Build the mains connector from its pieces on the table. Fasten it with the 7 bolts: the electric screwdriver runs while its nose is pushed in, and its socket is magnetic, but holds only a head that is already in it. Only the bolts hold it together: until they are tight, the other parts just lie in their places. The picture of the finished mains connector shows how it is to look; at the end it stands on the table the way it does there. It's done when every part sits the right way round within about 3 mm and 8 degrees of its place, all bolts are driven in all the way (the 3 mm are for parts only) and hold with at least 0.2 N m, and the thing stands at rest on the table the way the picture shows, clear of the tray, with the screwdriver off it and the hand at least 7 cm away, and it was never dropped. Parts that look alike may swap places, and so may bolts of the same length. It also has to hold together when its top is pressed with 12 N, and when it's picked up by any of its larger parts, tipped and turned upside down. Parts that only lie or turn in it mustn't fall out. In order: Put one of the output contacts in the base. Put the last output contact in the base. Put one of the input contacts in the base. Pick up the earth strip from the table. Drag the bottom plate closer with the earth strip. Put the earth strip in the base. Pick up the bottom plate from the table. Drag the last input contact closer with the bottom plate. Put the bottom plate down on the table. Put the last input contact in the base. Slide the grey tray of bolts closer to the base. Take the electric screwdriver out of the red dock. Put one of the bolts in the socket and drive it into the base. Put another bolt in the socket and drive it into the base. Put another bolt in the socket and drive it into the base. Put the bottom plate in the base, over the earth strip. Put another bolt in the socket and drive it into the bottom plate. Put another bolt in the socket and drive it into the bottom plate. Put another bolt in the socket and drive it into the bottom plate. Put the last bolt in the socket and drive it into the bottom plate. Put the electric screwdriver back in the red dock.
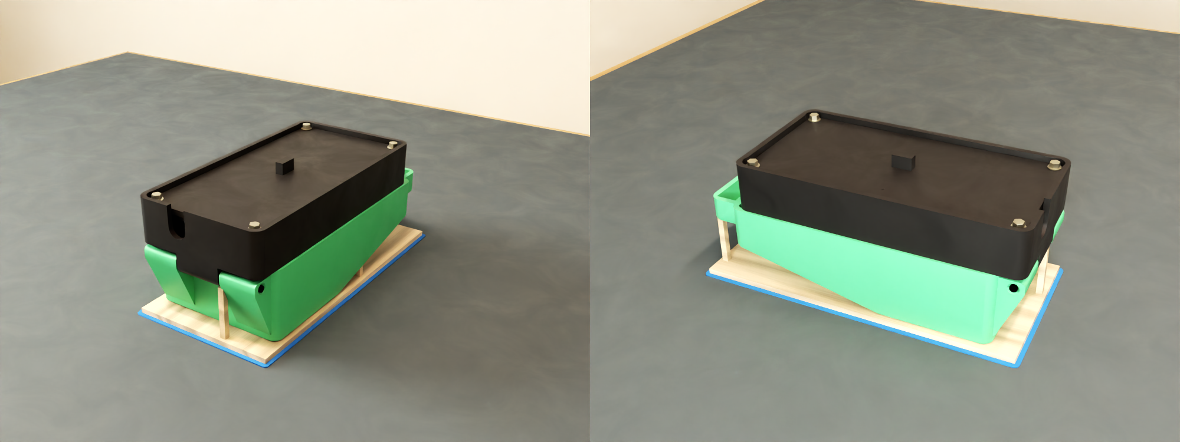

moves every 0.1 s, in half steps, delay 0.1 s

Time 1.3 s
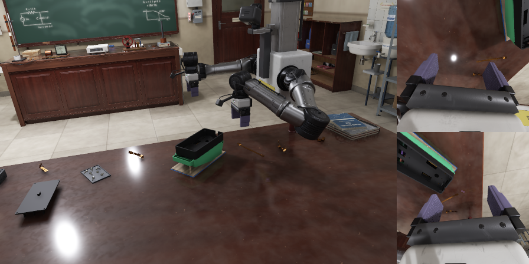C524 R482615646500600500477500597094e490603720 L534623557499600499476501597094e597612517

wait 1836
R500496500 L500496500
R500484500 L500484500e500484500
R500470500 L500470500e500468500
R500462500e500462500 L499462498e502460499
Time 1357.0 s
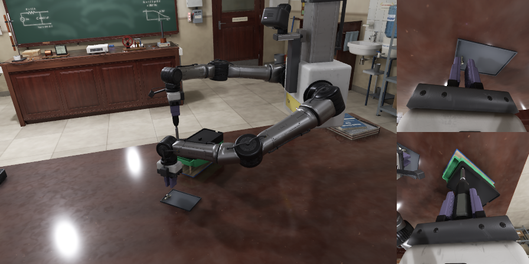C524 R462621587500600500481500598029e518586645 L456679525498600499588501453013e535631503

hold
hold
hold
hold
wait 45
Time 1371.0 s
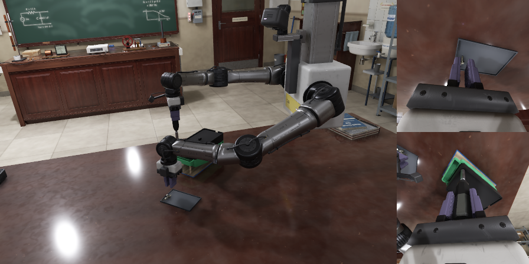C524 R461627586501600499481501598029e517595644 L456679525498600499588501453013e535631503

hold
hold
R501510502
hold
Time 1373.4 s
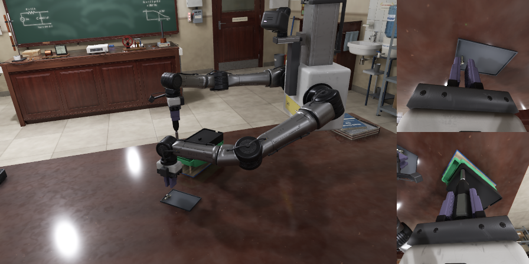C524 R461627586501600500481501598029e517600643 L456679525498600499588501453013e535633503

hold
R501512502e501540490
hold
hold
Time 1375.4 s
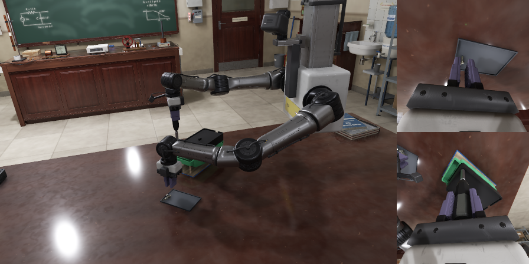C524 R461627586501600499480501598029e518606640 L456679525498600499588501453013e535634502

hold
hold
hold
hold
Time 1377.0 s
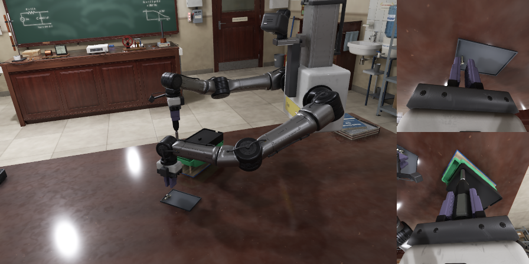C524 R461627586500600499481501598029e518607639 L456679525498600499588501453013e535634502

hold
hold
hold
hold
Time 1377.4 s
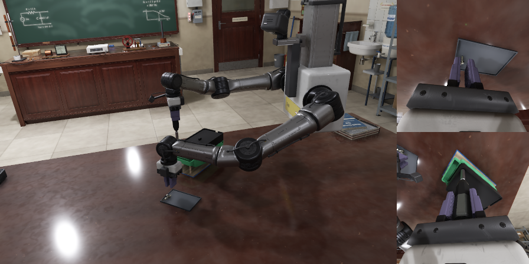C524 R461627586500600499481501598029e518607639 L456679525498600499588501453013e535634502

hold
hold
hold
hold
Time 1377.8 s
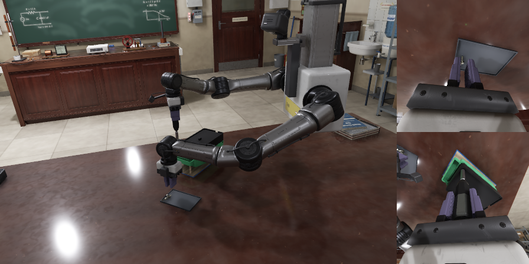C524 R461627586501600499481501598029e518607639 L456679525498600499588501453013e535634502

hold
hold
hold
hold
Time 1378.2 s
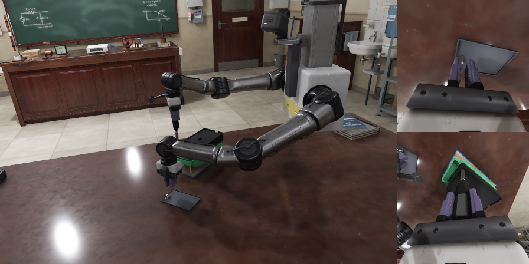C524 R461627586501600499481501598029e518607639 L456679525498600499588501453013e535634502

hold
hold
hold
hold
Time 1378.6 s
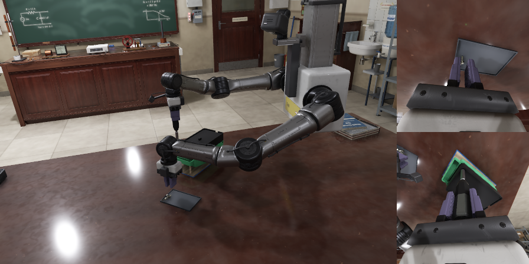C524 R461627586501600499481501598029e518607639 L456679525498600499588501453013e535634502

hold
hold
hold
hold
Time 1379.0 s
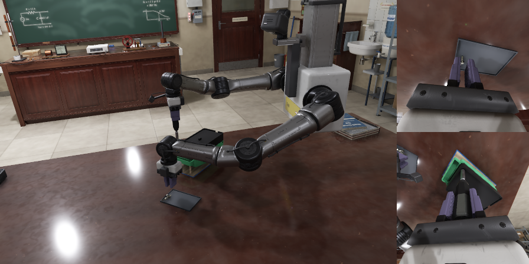C524 R461627586501600499481501598029e518607639 L456679525498600499588501453013e535634502

hold
hold
hold
hold
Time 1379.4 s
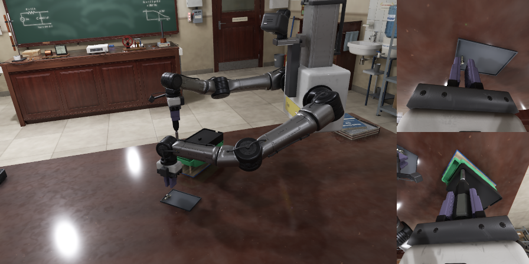C524 R461627586501600499481501598029e518607639 L456679525498600499588501453013e535634502

hold
hold
hold
hold
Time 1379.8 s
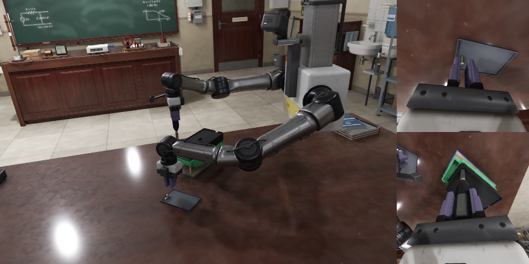C524 R461627586501600499481501598029e518607639 L456679525498600499588501453013e535634502

hold
hold
hold
hold
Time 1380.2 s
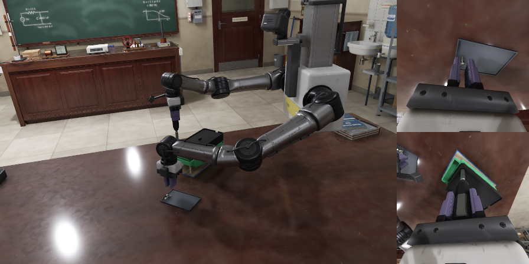C524 R461627586500600499481501598029e518607639 L456679525498600499588501453013e535634502

hold
hold
hold
hold
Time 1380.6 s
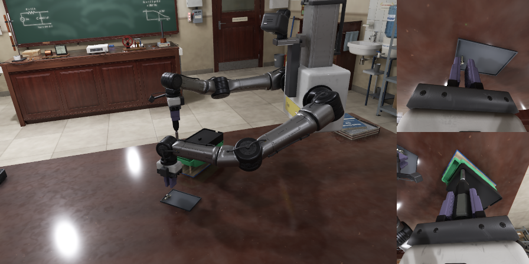C524 R461627586501600499481501598029e518607639 L456679525498600499588501453013e535634502

hold
hold
hold
hold
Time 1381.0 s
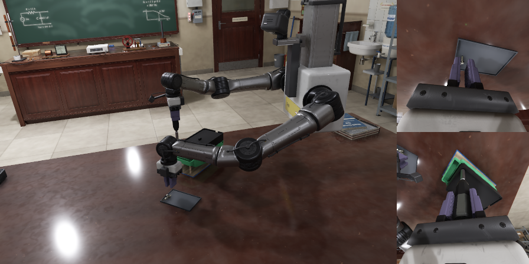C524 R461627586500600499481501598029e518607639 L456679525498600499588501453013e535634502

hold
hold
hold
hold
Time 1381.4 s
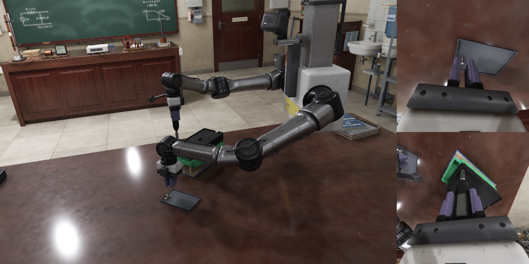C524 R461627586500600499481501598029e518607639 L456679525498600499588501453013e535634502

hold
hold
hold
hold
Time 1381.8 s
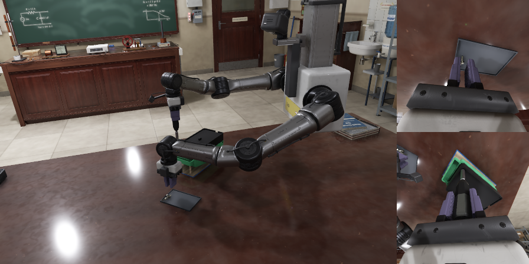C524 R461627586501600499481501598029e518607639 L456679525498600499588501453013e535634502

hold
hold
hold
hold
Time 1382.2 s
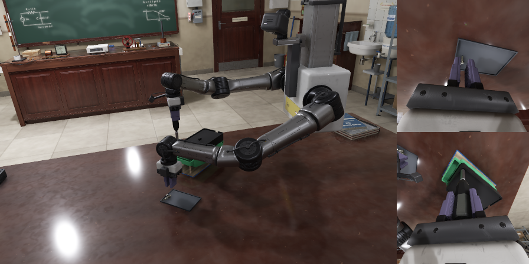C524 R461627586500600499481501598029e518607639 L456679525498600499588501453013e535634502

hold
hold
hold
hold
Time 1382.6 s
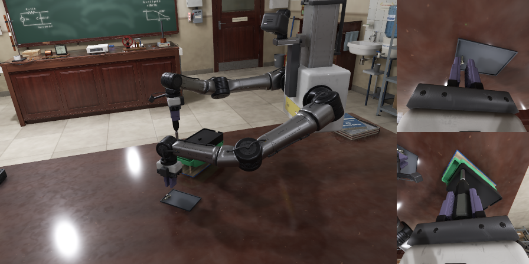C524 R461627586501600499481501598029e518607639 L456679525498600499588501453013e535634502

hold
hold
hold
hold
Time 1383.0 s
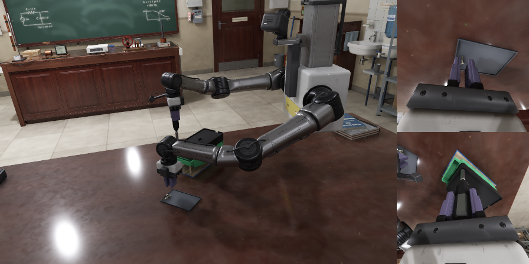C524 R461627586501600499481501598029e518607639 L456679525498600499588501453013e535634502

hold
hold
hold
hold
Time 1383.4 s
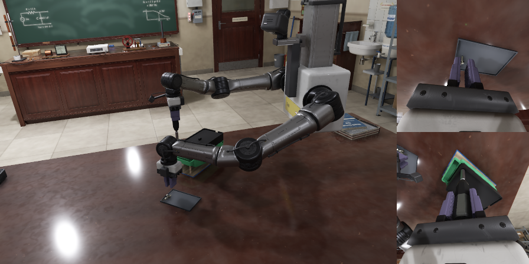C524 R461627586500600499481501598029e518607639 L456679525498600499588501453013e535634502

hold
hold
hold
hold
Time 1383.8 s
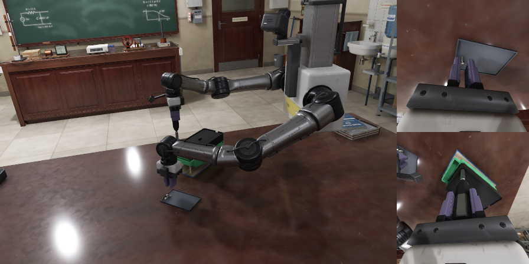C524 R461627586501600499481501598029e518607639 L456679525498600499588501453013e535634502

hold
hold
hold
hold
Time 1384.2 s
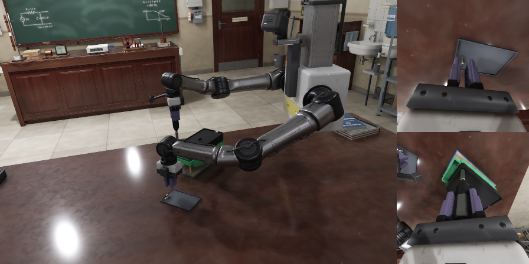C524 R461627586500600499481501598029e518607639 L456679525498600499588501453013e535634502

hold
hold
hold
hold
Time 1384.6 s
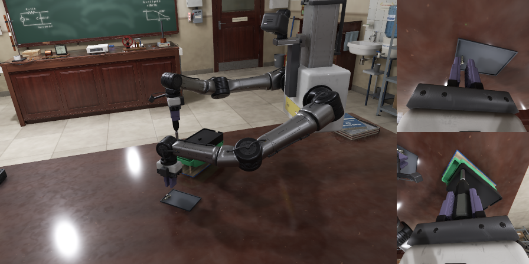C524 R461627586501600499481501598029e518607639 L456679525498600499588501453013e535634502

hold
hold
hold
hold
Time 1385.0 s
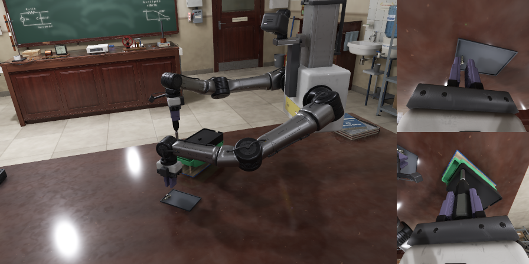C524 R461627586501600499481501598029e518607639 L456679525498600499588501453013e535634502

hold
hold
hold
hold
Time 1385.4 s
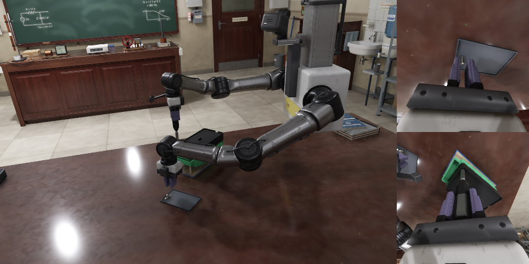C524 R461627586501600499481501598029e518607639 L456679525498600499588501453013e535634502

hold
hold
hold
hold
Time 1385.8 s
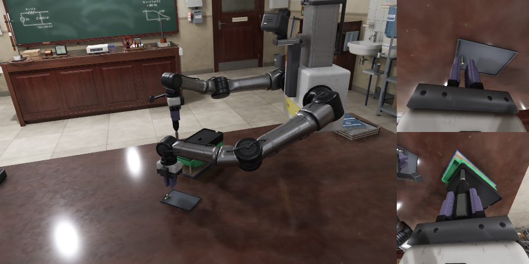C524 R461627586501600499481501598029e518607639 L456679525498600499588501453013e535634502

hold
hold
hold
hold
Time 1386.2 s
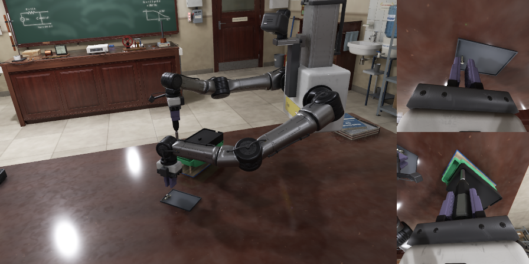C524 R461627586500600499481501598029e518607639 L456679525498600499588501453013e535634502

hold
hold
hold
hold
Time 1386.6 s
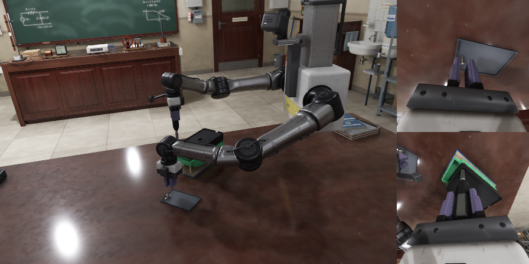C524 R461627586501600499481501598029e518607639 L456679525498600499588501453013e535634502

hold
hold
hold
hold
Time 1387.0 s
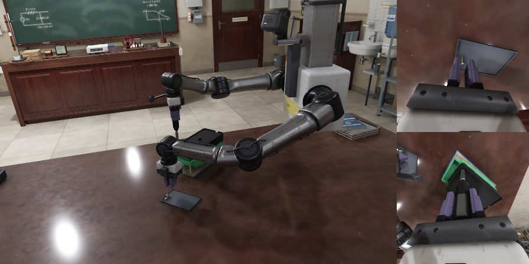C524 R461627586500600499481501598029e518607639 L456679525498600499588501453013e535634502

hold
hold
hold
hold
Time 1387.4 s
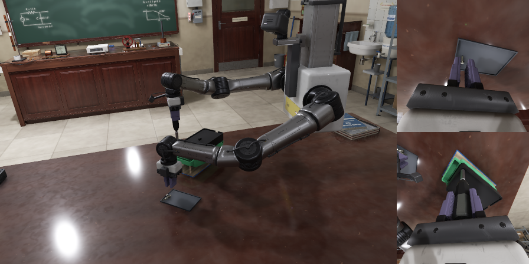C524 R461627586501600499481501598029e518607639 L456679525498600499588501453013e535634502

hold
hold
hold
hold
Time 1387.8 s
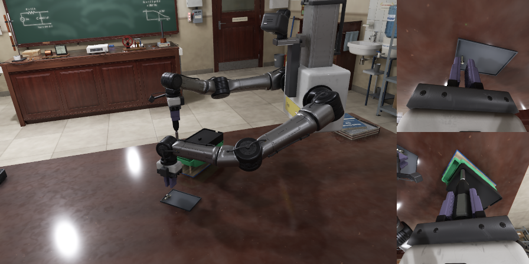C524 R461627586500600499481501598029e518607639 L456679525498600499588501453013e535634502

hold
hold
hold
hold
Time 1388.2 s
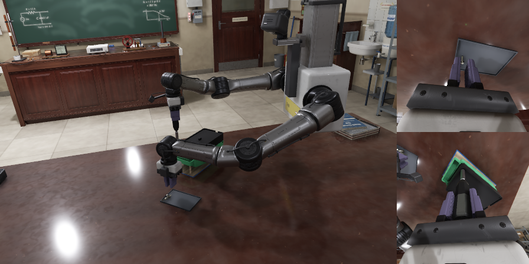C524 R461627586500600500481501598029e518607639 L456679525498600499588501453013e535634502

R500510500
R500506500
R501504502e498492508
R502504503 Le498502501
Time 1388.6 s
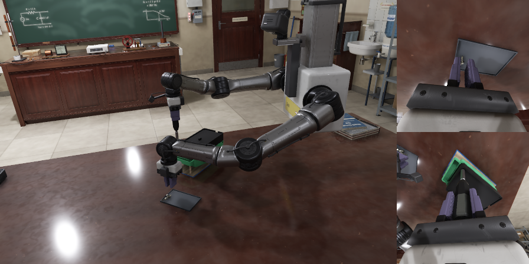C524 R461627586501600499481501598029e518607639 L456679525498600499588501453013e535634502

hold
R502504503 L498498501500500500500
hold
hold
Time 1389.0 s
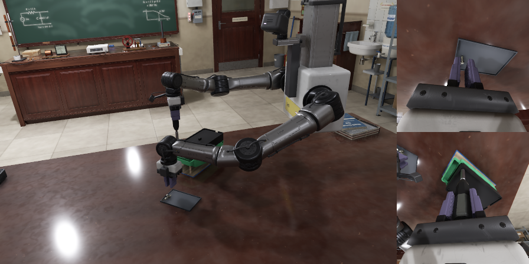C524 R462627587500600499481501598029e518605641 L456679525499600499588500453013e535634503

L503500501
hold
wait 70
R501508502
R501510502
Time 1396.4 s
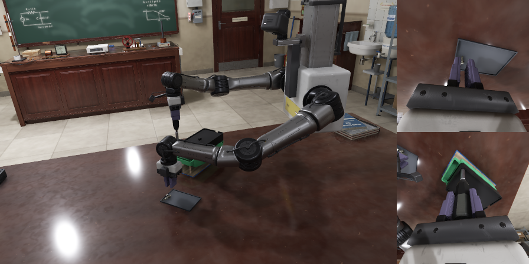C524 R462627587500600499481501598029e518605641 L456679525499600498588500453013e535634502

R501512502e500498504
R501512502 Le499500498
R501512502e498498505
R501514502
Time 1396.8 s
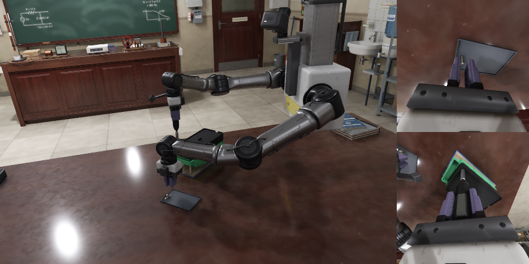C524 R461628587500600499481501598029e518605642 L456679526499600498588501453013e535635502

R503512501
hold
hold
R501514502
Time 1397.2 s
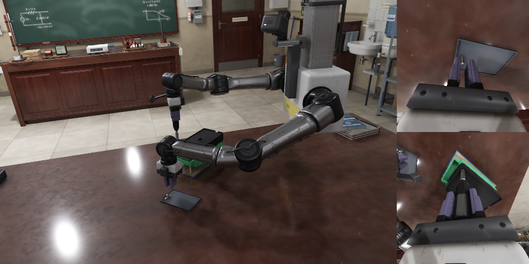C524 R462628587500600499481501598029e518605642 L456679525499600498588500453013e535635502

hold
hold
hold
hold
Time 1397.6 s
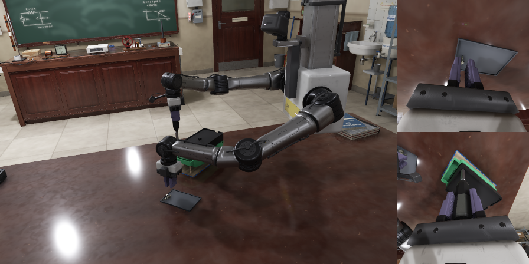C524 R461628587500600499481501598029e518605642 L456679525499600498588500453013e535635502

R503514501
hold
hold
hold
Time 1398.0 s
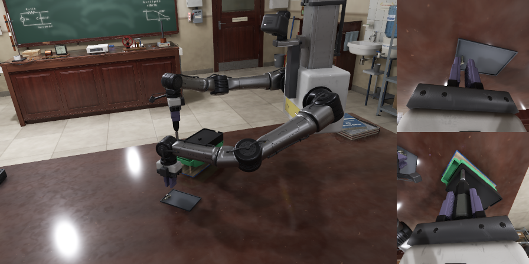C524 R462628587500600499481501598029e518605642 L456679525499600498588500453013e535635502

R501514502
hold
hold
R503514501
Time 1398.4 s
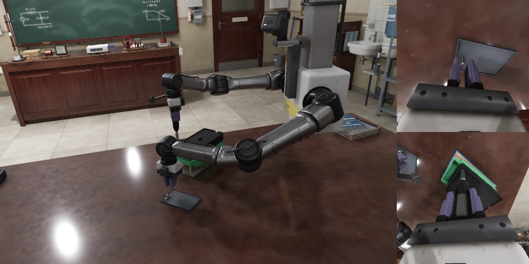C524 R461628587500600499481501598029e518605642 L456679525499600498588500453013e535635502

hold
hold
hold
R501514502
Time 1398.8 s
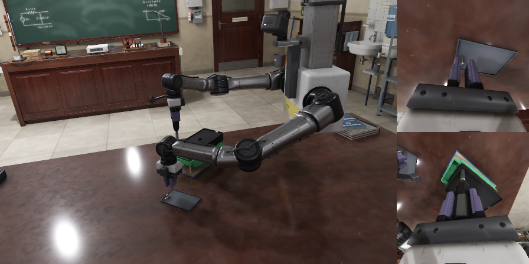C524 R462629587500600499481501598029e517605642 L456679525499600498588500453013e535635502

hold
R503514501
hold
hold
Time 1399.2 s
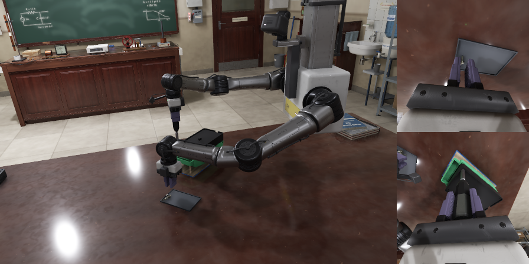C524 R462629587500600499481501598029e517605642 L456679525499600498588500453013e535635502

hold
hold
hold
hold
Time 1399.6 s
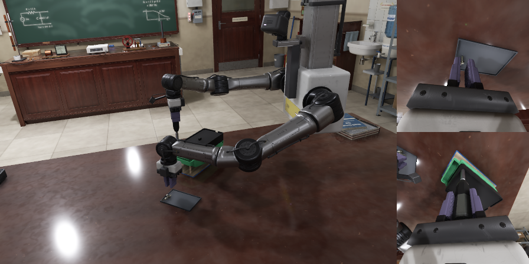C524 R462629587500600499481501598029e517605642 L456679525499600498588500453013e535635502

hold
hold
hold
hold
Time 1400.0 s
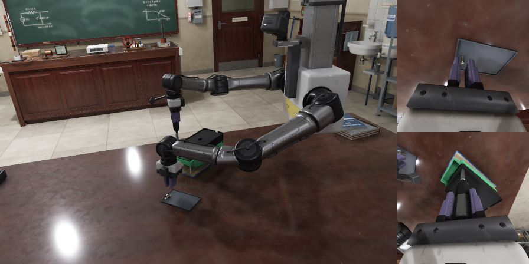C524 R462629587500600499480501598029e517605642 L456679525499600498588500453013e535635502

hold
hold
hold
hold
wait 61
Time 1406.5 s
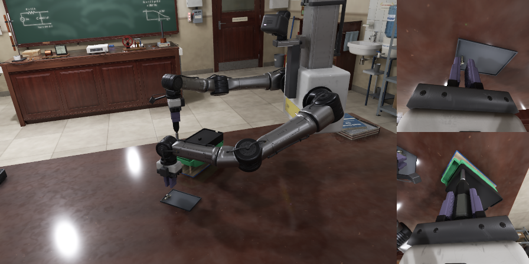C524 R462629587500600499481501598029e517606642 L456679525499600498588500453013e535635502

hold
hold
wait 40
L502502499500498500500
L502502499499492498500
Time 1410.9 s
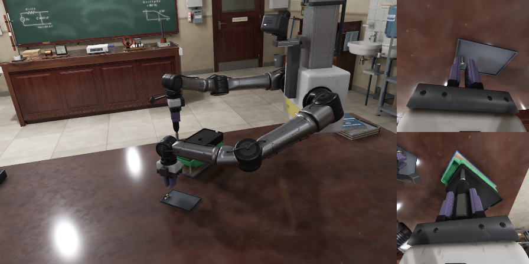C524 R462629587500600499481501598029e517606642 L456679525499600498588500453013e535635502

R501510502 L502502499499482498500
R501508502 L502502499497474499500
R501506502 L503504496496466497504
L502504495496464497500
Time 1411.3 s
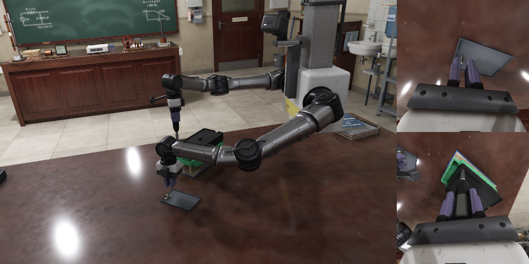C524 R462629587500600499481501598029e517605642 L456679525500600497594499466013e535635503

R501506502 L502502495496464497500
R501504502 L503502496496464497497
L502504499496462497500
R501502502 L501504497496462497500
